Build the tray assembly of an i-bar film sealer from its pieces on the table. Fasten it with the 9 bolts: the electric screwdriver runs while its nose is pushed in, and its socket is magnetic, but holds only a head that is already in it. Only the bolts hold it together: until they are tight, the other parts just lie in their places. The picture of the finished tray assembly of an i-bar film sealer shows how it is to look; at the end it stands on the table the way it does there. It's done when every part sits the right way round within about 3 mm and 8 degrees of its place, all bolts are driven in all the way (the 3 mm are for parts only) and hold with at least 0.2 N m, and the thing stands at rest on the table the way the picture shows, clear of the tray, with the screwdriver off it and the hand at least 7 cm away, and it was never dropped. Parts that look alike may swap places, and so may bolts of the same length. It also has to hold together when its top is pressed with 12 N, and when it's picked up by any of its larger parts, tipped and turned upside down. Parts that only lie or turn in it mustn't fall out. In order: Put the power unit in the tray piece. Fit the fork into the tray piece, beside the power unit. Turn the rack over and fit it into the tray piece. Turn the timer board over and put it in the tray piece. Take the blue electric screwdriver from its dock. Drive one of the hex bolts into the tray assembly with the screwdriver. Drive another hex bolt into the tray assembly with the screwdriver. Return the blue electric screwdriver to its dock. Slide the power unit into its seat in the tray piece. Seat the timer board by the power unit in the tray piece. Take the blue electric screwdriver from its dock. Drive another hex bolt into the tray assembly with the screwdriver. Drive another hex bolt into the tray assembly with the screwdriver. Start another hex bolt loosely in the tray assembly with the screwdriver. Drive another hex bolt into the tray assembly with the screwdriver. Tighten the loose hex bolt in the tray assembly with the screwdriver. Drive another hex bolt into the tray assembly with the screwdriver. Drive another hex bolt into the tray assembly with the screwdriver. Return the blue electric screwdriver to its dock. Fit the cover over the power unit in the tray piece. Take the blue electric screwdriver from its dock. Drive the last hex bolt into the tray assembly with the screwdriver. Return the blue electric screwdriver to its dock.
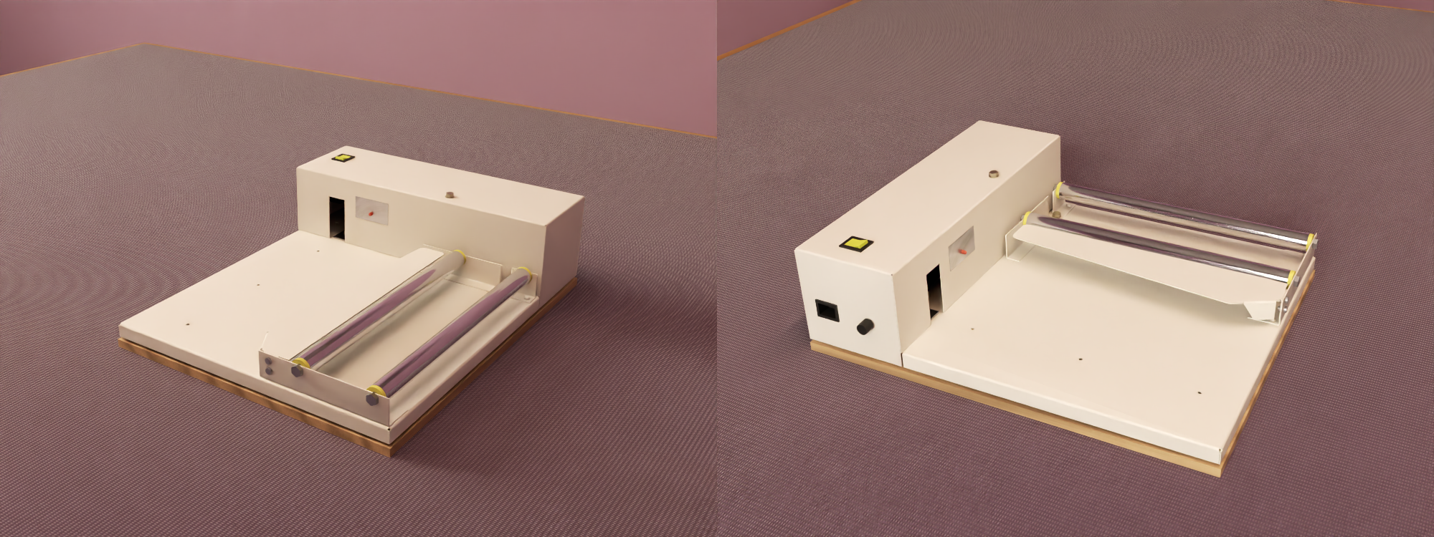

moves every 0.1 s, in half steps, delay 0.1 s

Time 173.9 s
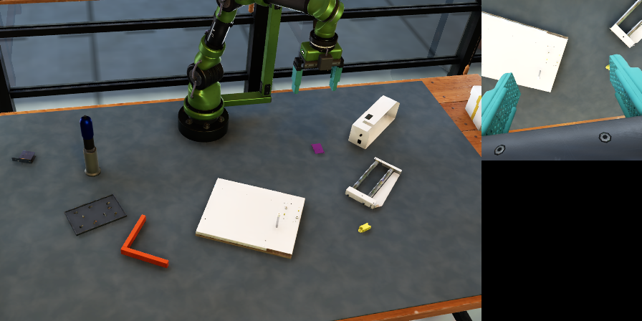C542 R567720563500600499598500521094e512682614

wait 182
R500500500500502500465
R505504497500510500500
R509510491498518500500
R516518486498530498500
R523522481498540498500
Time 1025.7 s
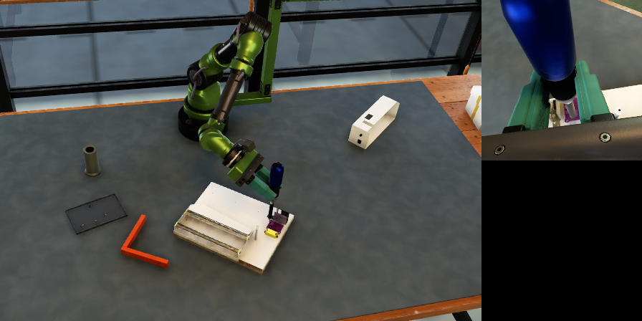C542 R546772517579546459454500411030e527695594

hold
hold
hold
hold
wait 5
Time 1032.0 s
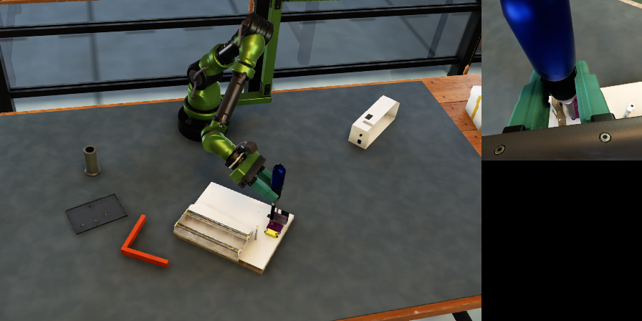C542 R548776520579546459454500411030e528696593

hold
R500500500
R500500502
hold
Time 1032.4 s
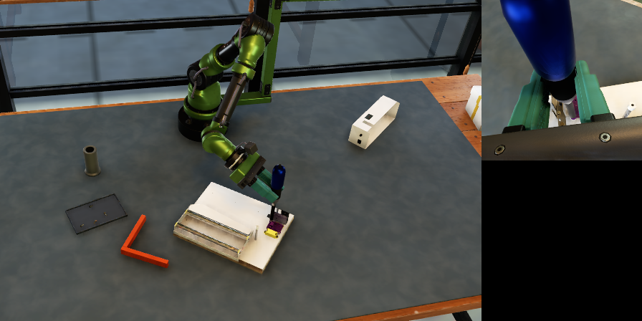C542 R548777520579546459454500411030e528696593

R498498500
hold
R498498498
R500500498
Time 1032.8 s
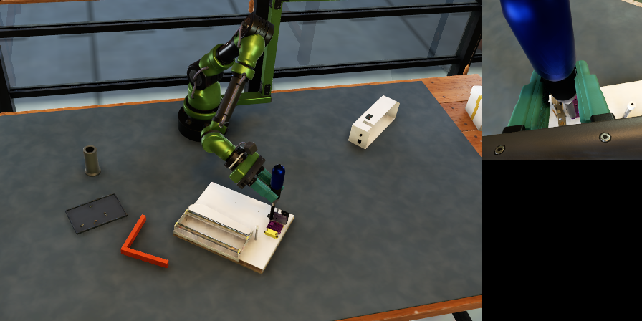C542 R547777520579546459454500411030e528696593

R502500498
R504498501
R502498502
R499500504
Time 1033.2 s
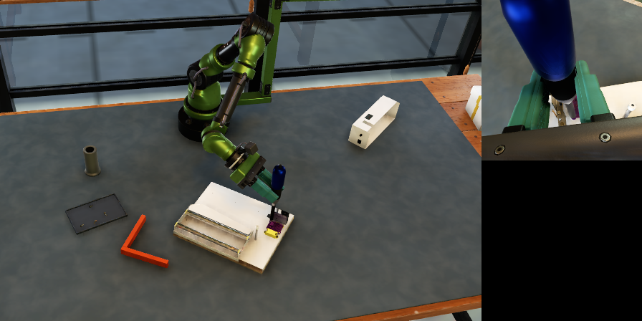C542 R548777520579546459454500411030e528696593

R498500502
R498500500
hold
R500500500
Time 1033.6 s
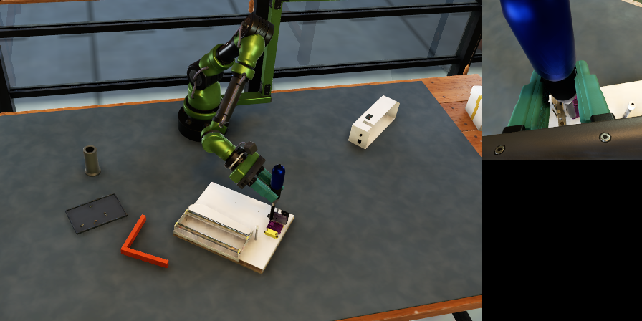C542 R547777520579546459454500411030e528696593

hold
R502500498
hold
R502500500
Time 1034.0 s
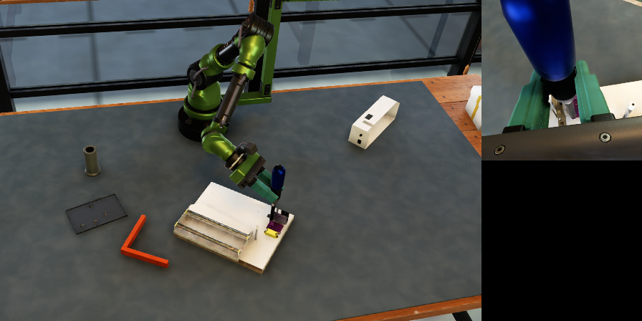C542 R548777520579546459454500411030e528697593

hold
hold
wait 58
R498500498
hold
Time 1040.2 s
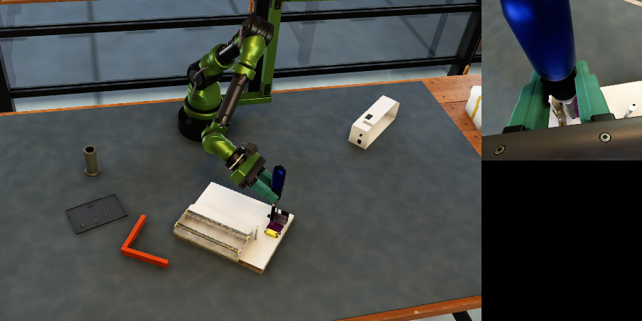C542 R548777520579546459454500411030e529697593

R500502500
hold
R502500502
R500500502
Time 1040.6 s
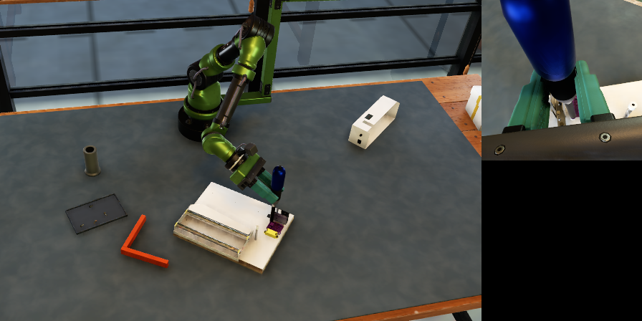C542 R548777520579546459454500411030e529697592

R498502502
R498502500
R500500498
R502500498
